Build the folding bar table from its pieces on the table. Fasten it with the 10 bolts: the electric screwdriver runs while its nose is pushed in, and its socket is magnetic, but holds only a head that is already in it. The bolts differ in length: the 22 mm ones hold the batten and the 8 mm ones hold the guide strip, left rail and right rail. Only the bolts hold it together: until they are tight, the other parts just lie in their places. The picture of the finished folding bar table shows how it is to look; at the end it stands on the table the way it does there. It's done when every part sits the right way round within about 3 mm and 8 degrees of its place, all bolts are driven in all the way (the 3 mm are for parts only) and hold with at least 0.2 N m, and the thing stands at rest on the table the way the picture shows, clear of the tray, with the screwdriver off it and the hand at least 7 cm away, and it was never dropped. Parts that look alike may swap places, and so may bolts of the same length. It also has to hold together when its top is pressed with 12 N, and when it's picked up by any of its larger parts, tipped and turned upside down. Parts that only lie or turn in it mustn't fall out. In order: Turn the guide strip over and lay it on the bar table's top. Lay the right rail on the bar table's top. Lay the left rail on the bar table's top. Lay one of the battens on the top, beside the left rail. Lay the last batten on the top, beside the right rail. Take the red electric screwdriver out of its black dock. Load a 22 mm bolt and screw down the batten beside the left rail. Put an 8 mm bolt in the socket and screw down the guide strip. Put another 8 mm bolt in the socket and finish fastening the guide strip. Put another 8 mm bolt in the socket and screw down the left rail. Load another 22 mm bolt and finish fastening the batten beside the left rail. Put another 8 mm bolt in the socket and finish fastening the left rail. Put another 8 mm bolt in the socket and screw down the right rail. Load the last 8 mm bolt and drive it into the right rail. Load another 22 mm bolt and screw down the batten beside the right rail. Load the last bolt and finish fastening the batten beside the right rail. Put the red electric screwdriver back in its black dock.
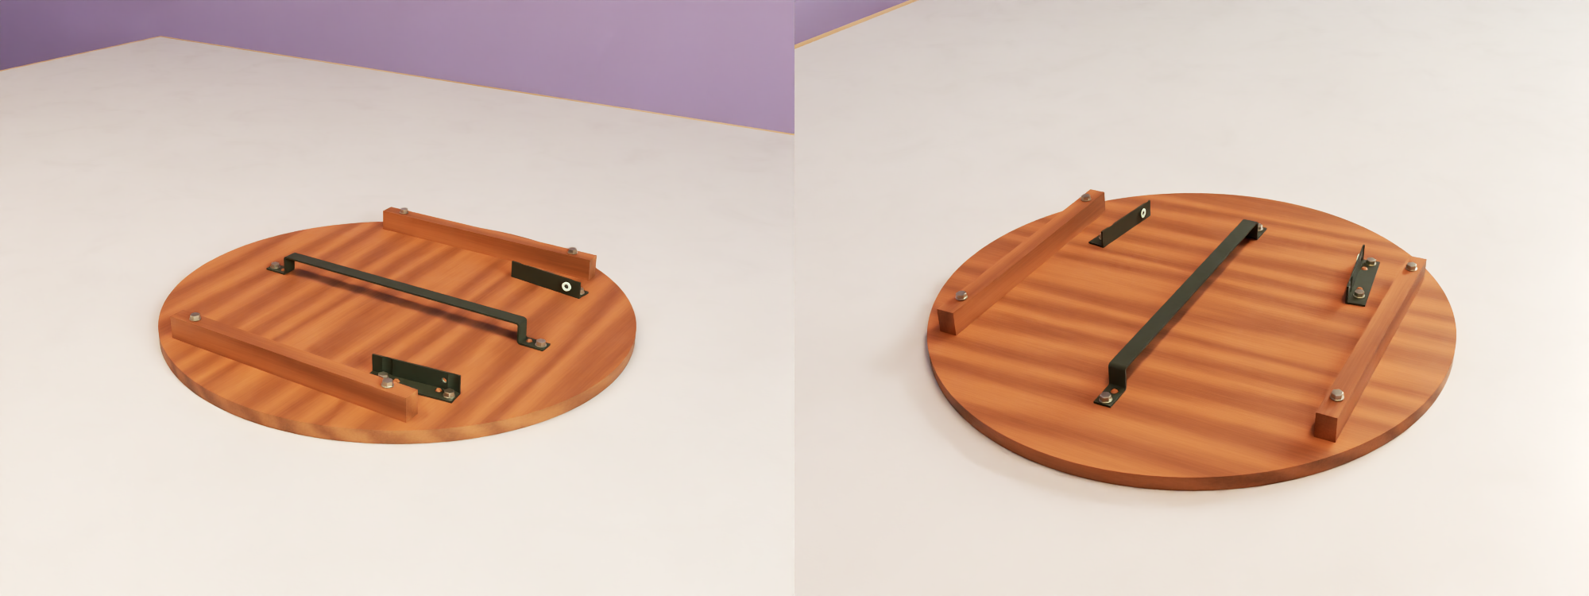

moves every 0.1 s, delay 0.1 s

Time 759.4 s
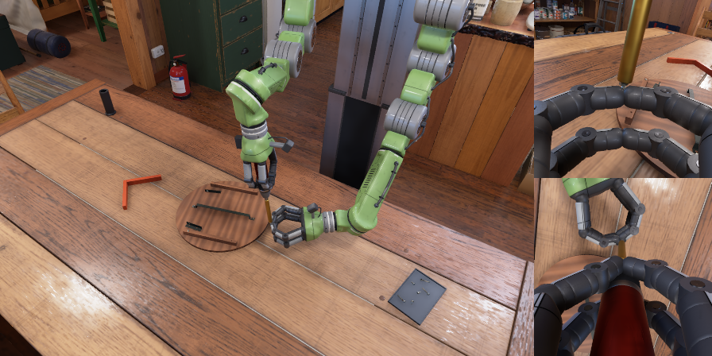C543 R498668424511599494467498406000t519495645i518506645m482509645r482489646e512621499 L502711423401510499498487599000t519506631i518494631m482494630r482506630e596652471

L501498502
hold
L500498502498500500500
L500499501495500500500
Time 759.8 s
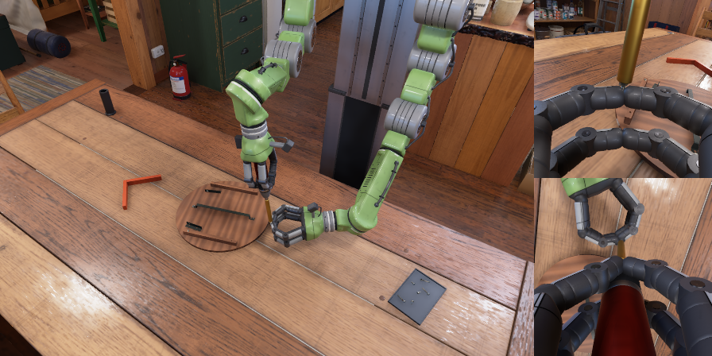C543 R498668424511599494467498406000t519495645i518506645m482509645r482489646e512621499 L502711423401510499498488599000t519506631i518494631m482494630r482506630e596652471

L500499499492501500500
L500499498490501500500
L500498497489501500500
L500498498492501500500
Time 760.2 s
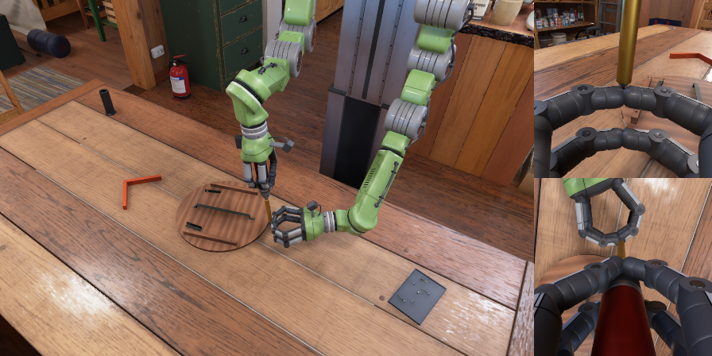C543 R498668424511599494467498406000t519495645i518506645m482509645r482489646e512621499 L502711422401510499499499600000t519506631i518494631m482494630r482506630e596652471

L500498499496501500500
L500498501
hold
hold
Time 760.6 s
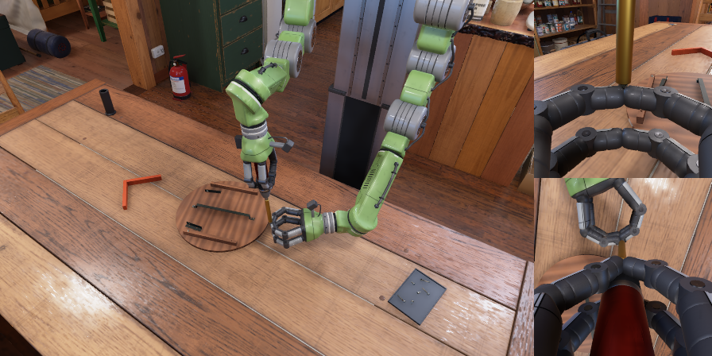C543 R498668424511599494467498406000t519495645i518506645m482509645r482489646e512621499 L502711421401510499500504600000t519506631i518494631m482494630r482506630e596652471

hold
Li501512492
Li501512492
Li501512492
Li501512492
Li501512492
R501500501499495500500 Li501512492
R501500501498482500500 Li501512492
R501500502496471501500 Li501512492
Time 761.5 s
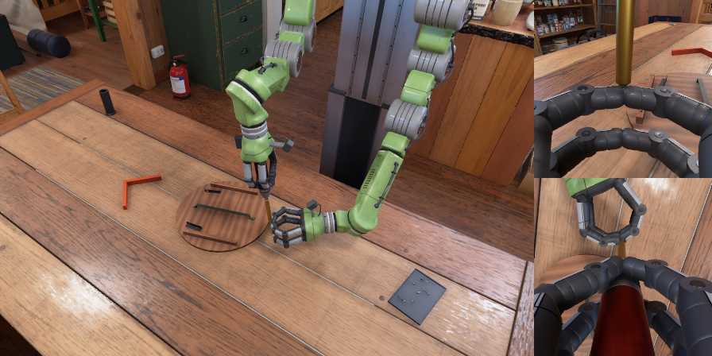C543 R498668424512599494469497405000t519495645i518506645m482509645r482489646e512621499 L502711421401510499500504600000t519506631i518494631m482494630r482506630e596652471

R501500502495464502500 Li501512492
R501499501496465502500e499510496 Li501512492
R501499501497472501500 Li501512492e498498498
R501500501498487501500 Li501512492
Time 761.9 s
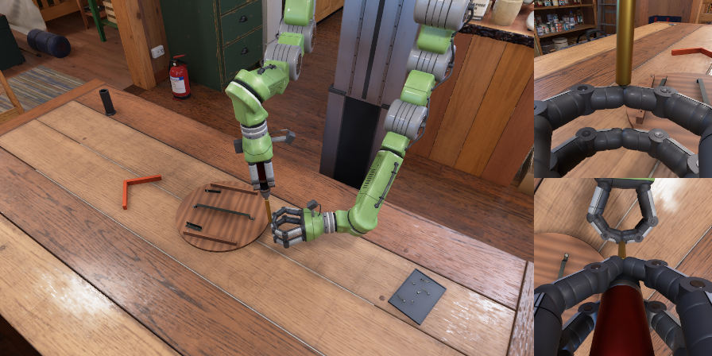C543 R498669424512599494520492402000t519495645i518506645m482509645r482489646e511625498 L502710421401510499500504600000t519506631i518494631m482494630r482506630e596653471

R500498501501512500500 Lt500494495i501509494m500509494r500491494
R501500502504533498500 Lt500496497i501505497m500505497r500495497
R500498501505545497500 Li501505497
R500498501506550497500 Li501505497m500506497r500494497
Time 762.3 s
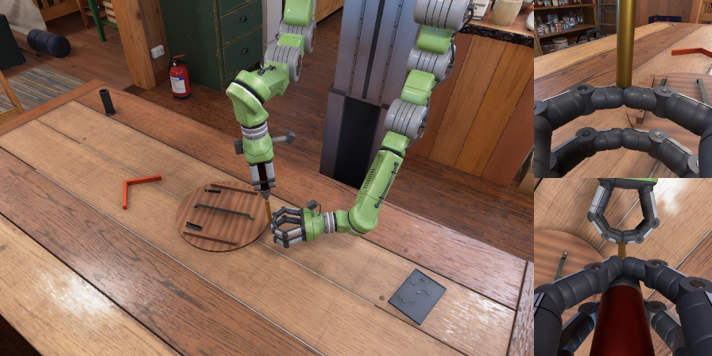C543 R498669424512599494497494400000t519495645i518506645m482509645r482489646e512622499 L502710421401510499500504600000t519506631i518494631m482494630r482506630e596652470

R500498501506552497500 Li501506496r500493496
R501498501506550497500e500493501 Lt499495497i501507496m500507496
R500499502505545498500 Li501508495m500508495r500492495
R500498501504533498500 Lt500496497i500508495m500509494r500491494
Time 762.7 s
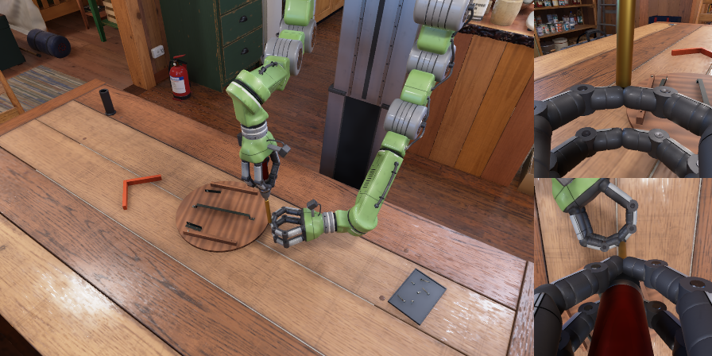C543 R498669424511599494432503427000t519495645i518506645m482509645r482489646e512619500 L502710421401510499500504600000t518505630i518495630m482494630r482506630e596652470

R501498501501510499500 Lt500495497i500509495m500510494r500490494
R501498501498488500500 Li500509494m500511494r500489494
R501499502496472501500 Lt500494496i500510493m500511493r500489493
R500499501496465502500 Li500511493m500512493r500488493
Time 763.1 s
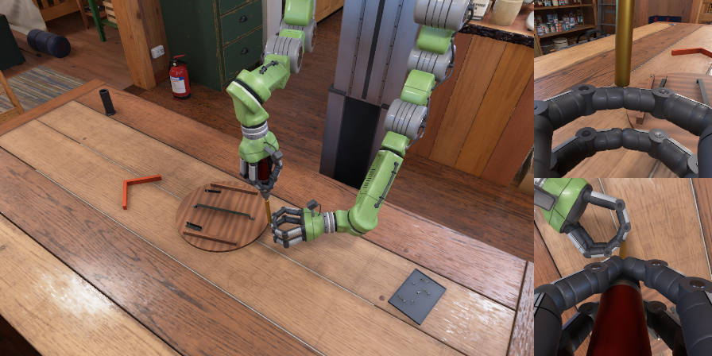C543 R498669424512599494427504432000t519495645i518506645m482509645r482489646e512619500 L502710421401510499500504600000t518504629i518495630m482494630r482506630e596652470

R500498501495463502500 Lt500493496m500512492r500488492
R501498501496469501500
R500498502498483500500
Lm500513492
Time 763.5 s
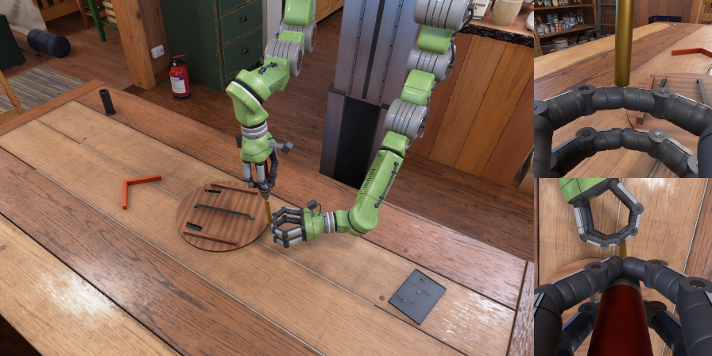C543 R498669424512599494463498407000t519495645i518506645m482509645r482489646e512620500 L502710421401510499500504600000t518504630i518495630m482494630r482506630e596652470

R501499501
R501499501 Lr500487492
hold
hold
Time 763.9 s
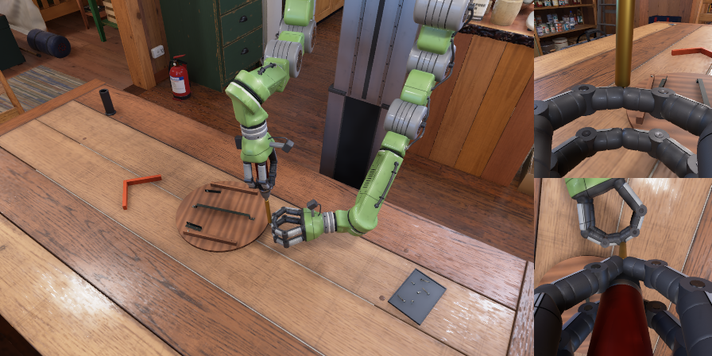C543 R498669424512599494467498406000t520495645i518506645m482509645r482489646e512621499 L502710421401510499500504600000t518504630i518495630m482494630r482506630e596652470

hold
Lt500494496m500512493r500488493
Lt500495497i500509495m500510494r500490494
Lt500496498i500507496m500508496r500492496
L500500501t500497498i500506496m500507496r500493496
Li500506497
L501500501t500498499i500505498m500506497r500494497
L501501501
L501503501i500504498
L500504501m500505497r500495497
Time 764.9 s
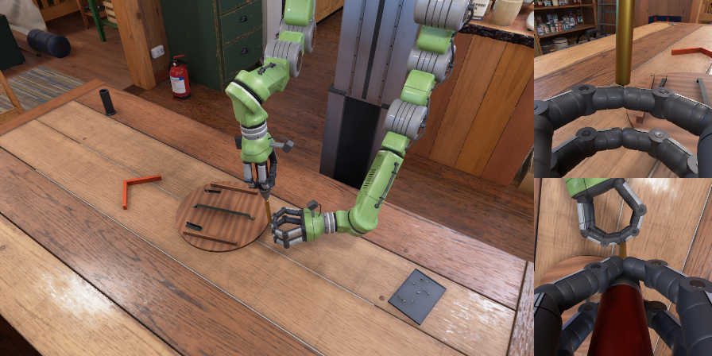C543 R498669424512599494467498406000t520495645i518506645m482509645r482489646e512620499 L502711421401510499500504600000t518505630i518495630m482494631r482506631e596652470

L501505501
L501505500
L501505500t500498499
L501505501
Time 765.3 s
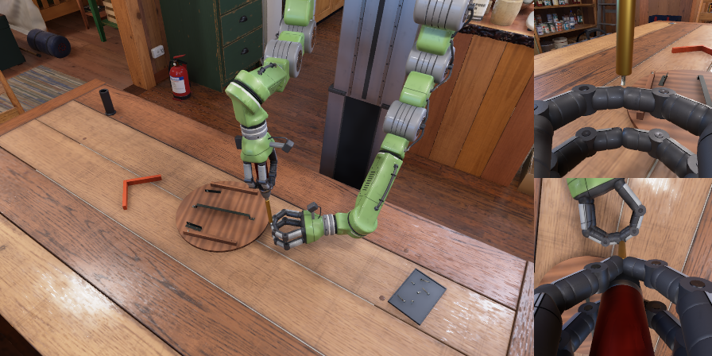C543 R498669424512599494467498406000t519495645i518506645m482509645r482489646e512620499 L502713421401510499500504600000t518505630i518495630m482494631r482506631e595652469

hold
hold
hold
hold
hold
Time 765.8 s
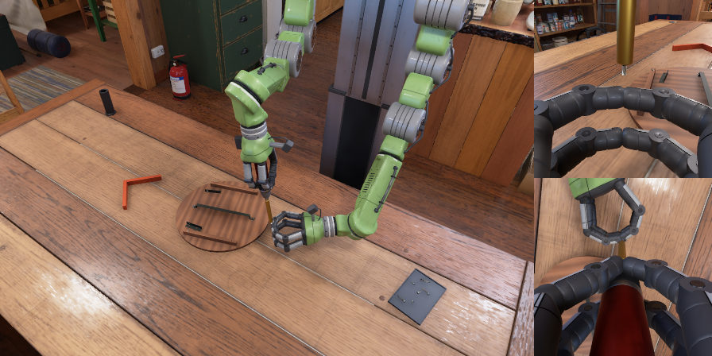C543 R498669424512599494467498406000t519495645i518506645m482509645r482489646e512620499 L503714421401510499500504600000t518505630i518495630m482494631r482506631e595653468

R500498501500500501500
hold
hold
hold
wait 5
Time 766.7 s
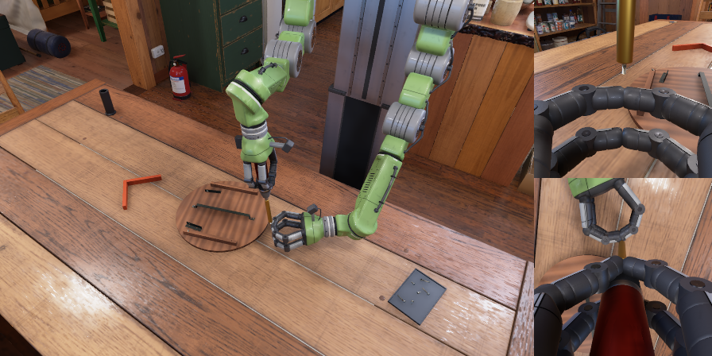C543 R498668424512599494467498406000t519495645i518506645m482509645r482489646e512620499 L503714421401510499500504600000t518505630i518495630m482494631r482506631e595653468

hold
hold
hold
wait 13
R500499502 L502499500i500503498
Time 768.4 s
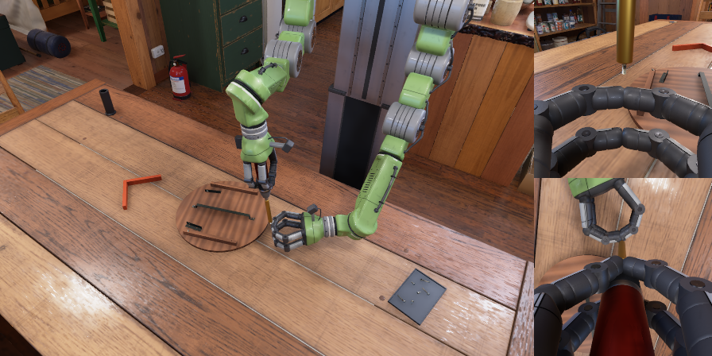C543 R498668424512599494467498406000t519495645i518506645m482509645r482489646e512620499 L503714421401510499500504600000t518505630i518495630m482494631r482506631e595653468

R498500503 L506500499499501499500t500501499i500501498m500502498r500498498
R494501504 L512500497498502498500t500504500i500497499m500498499r500502499
R489503505 L520501494497503496500t500505501i500495500m500496500r500504500
R484504506501500501500 L528501492497505494500t500504501i500495501m500496500r500504500
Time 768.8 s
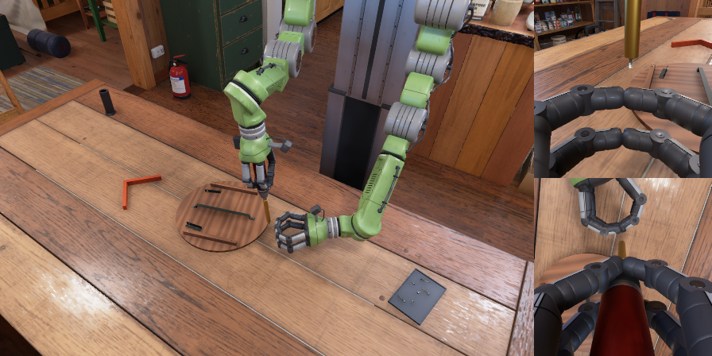C543 R496669425512599494467498406000t519495645i518506645m482509645r482489646e511621500 L506715420401512501502506600000t518507630i518494630m482493630r482507630e595653468

R479506508501500502500 L538501488496507492500
R475508510501500502500 L545501485495507490500
R473510512501500502500e491510501 L548501484495507487500
R472510511501500502500 L549501484495507486500
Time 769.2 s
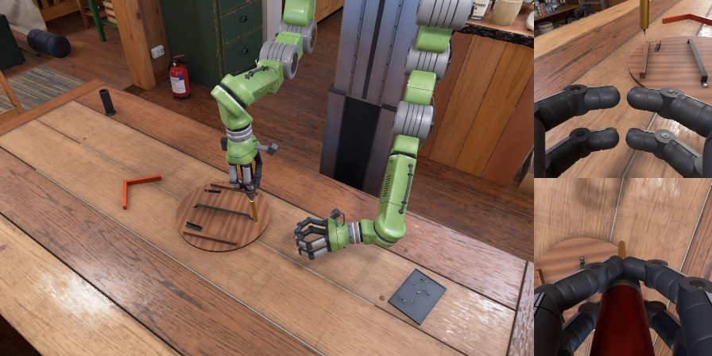C543 R487673428510599496467499406000t519495645i518506645m482509645r482489646e509622500 L522716415403524508511511599004t518510631i518490631m482490630r482511630e599651467

R472510511501500502500 L549501484495506484500
R472510511501500502500 L550501484496505483500e508487494
R472509511501500502500 L550501484497503482500
R473509511501500502500 L550501484497502481500
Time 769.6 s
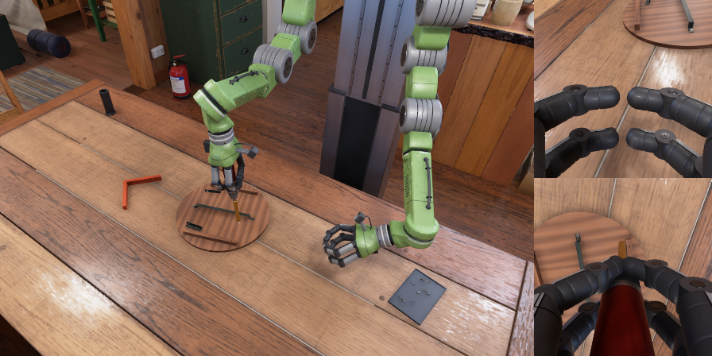C543 R474678432507600498467500406000t519495645i518506645m482509645r482489646e503625501 L545717407413548513522514597005t518510631i518490631m482489630r482511630e604645465

R472510511501500502500 L550502485497501480500
R472510511501500502500 L550501484497500479500
R472509511501500502500 L550500484498499478500
R473509511501500502500 L549499484498497477500
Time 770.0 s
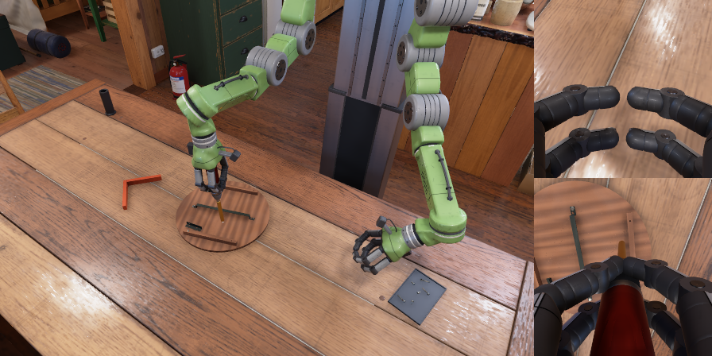C543 R462683436505600500467501406000t519495645i518506645m482509645r482489646e499627501 L566718401430571511526510596005t518510631i518490631m482489630r482511630e606642465

R472509512501500502500 L548500485499496476500
R472510512501500503500 L549501484499494476500
R474509510e489507499 L549501483499492475500
R477510509500500502500 L548501484499491475500e500496496
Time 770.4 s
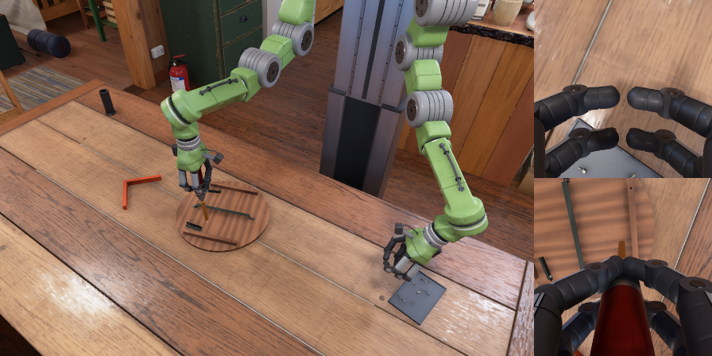C543 R450688440503600501467502406000t519495645i518506645m482509645r482489646e494628500 L587720394457590506520504598005t518510631i518490631m482489630r482511630e607640465

R481510508501500502500 L547501485499491475500
R486508506 L544501486499490477500
R493509505 L537502488499491480500
R496506503 L530501490499493483500
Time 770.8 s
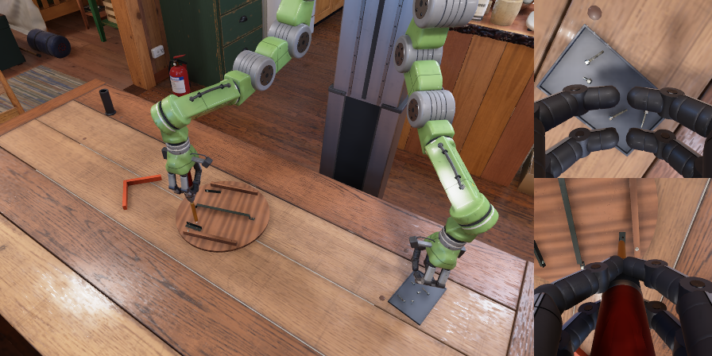C543 R443692443501600502467502406000t519495645i518506645m482509645r482489646e491630500 L605721388486599501507500600005t518510631i518490631m482489630r482511630e607639462

R499504502 L521500494499495488500
R500501501 L512500496499496493500
L505500499499498496500
hold
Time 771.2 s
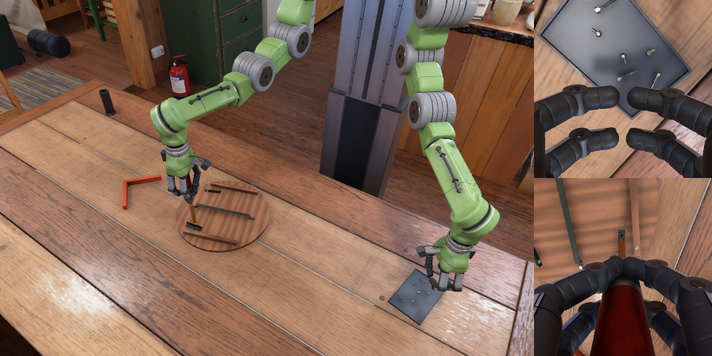C543 R443694443501600502467502406000t519495645i518506645m482509645r482489646e491630500 L612721386497600500501500600005t518510631i518490631m482489630r482511630e607639461

hold
L500499501
hold
hold
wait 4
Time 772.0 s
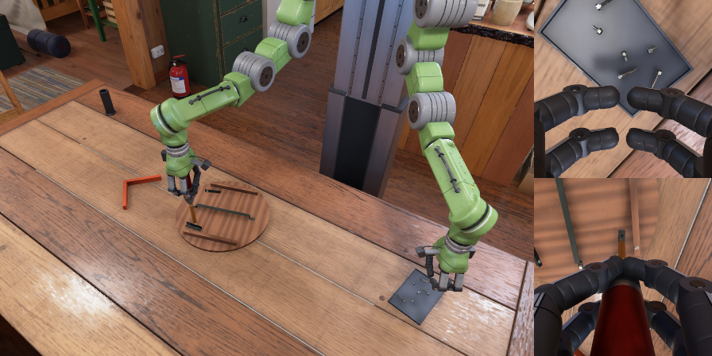C543 R443694443501600502467502406000t519495645i518506645m482509645r482489646e491631500 L612721386498600500501500600005t518510631i518490631m482489630r482511630e607639461

hold
hold
hold
hold
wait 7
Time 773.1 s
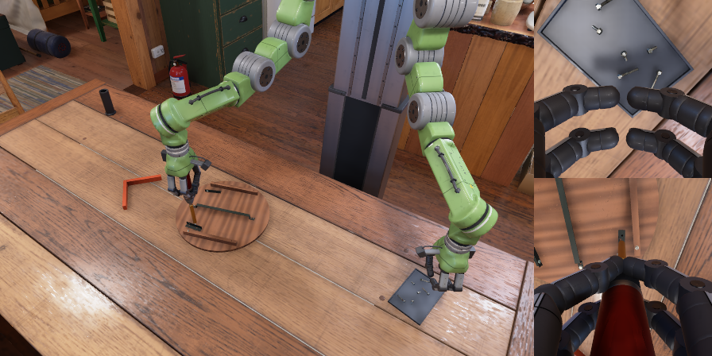C543 R443694443501600502467502406000t519495645i518506645m482509645r482489646e491631500 L612721386498600500501500600005t518510631i518490631m482489630r482511630e607639461

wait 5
R501499501
R501500501
R502502500
R503504500
R504507499
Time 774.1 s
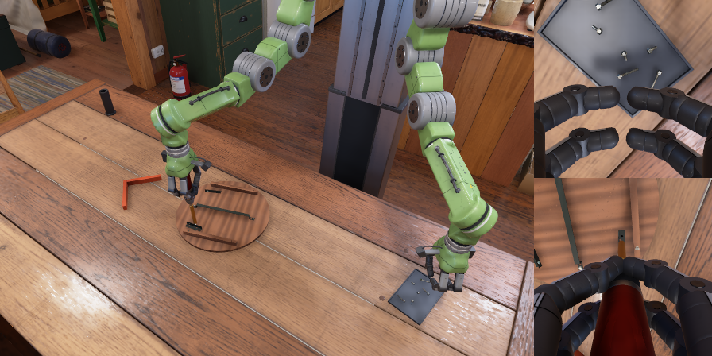C543 R443695443501600502467502406000t519495645i518506645m482509645r482489646e491631500 L612721386498600500501500600005t518510631i518490631m482489630r482511630e607639461

R503507499
R502506500
R501503501
R501501502
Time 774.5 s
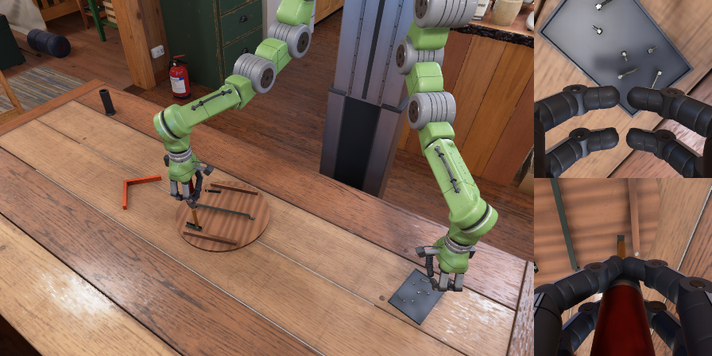C543 R444698442501600502467502406000t519495645i518506645m482509645r482489646e491632500 L612721386498600500501500600005t518510631i518490631m482489630r482511630e607639461

hold
hold
hold
hold
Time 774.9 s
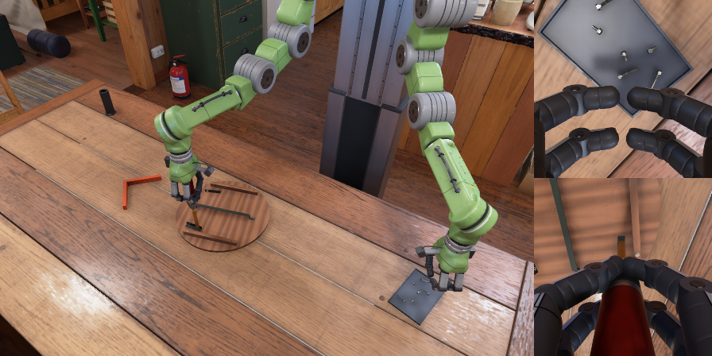C543 R445699442501600502467502406000t519495645i518506645m482509645r482489646e492632500 L612721386498600500501500600005t518510631i518490631m482489630r482511630e607639461

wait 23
R501499501
hold
R501499500
hold
R500499501
hold
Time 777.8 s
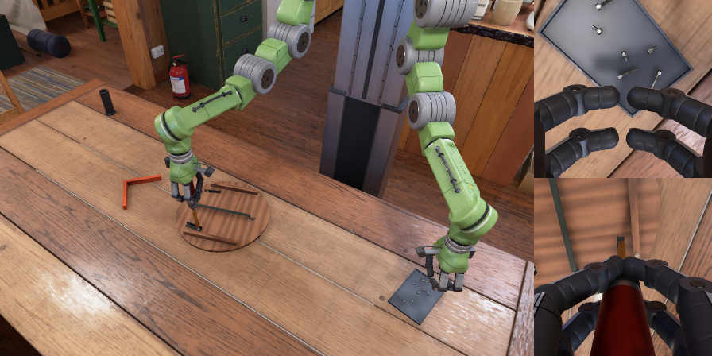C543 R445699442501600502467502406000t519495645i518506645m482509645r482489646e492632500 L612721386498600500501500600005t518510631i518490631m482489630r482511630e607639461

hold
hold
R501498501
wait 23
R501501502
R501502502
hold
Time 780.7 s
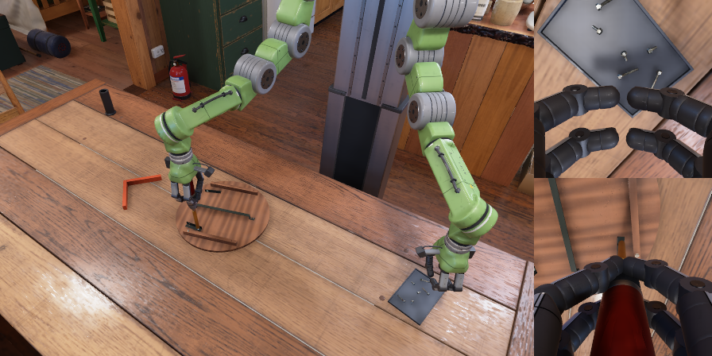C543 R445699442501600502467502406000t519495645i518506645m482509645r482489646e492632500 L612721386498600500501500600005t518510631i518490631m482489630r482511630e607639461

R500499501
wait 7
R500499501
R500500501
R501500501
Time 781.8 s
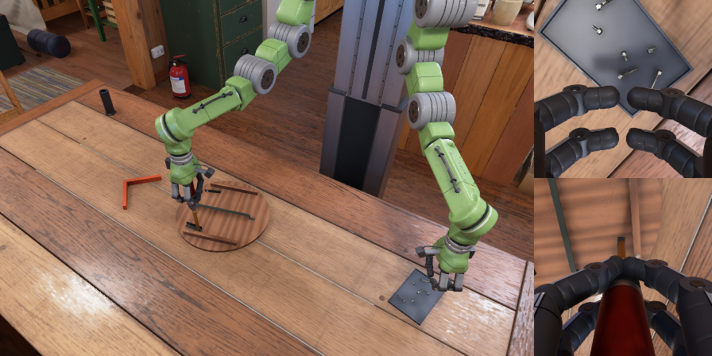C543 R445700442501600502467502406000t519495645i518506645m482509645r482489646e492633500 L612721386498600500501500600005t518510631i518490631m482489630r482511630e607639461

R501500501
R501501501
hold
R500502501
